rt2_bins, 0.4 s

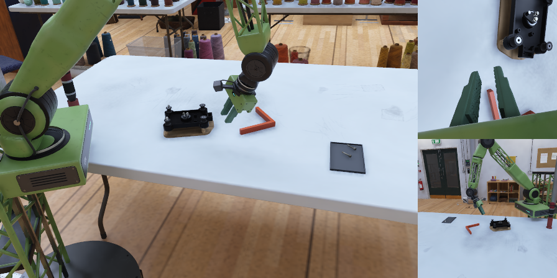R 613 50 88, -36 36 -86, -16 89 43, 22. Base. Camera 382 -969 653, 14 84 -52, 98 -21 -7

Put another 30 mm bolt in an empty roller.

0 166 104 127 150 93 169 200 128 128 128
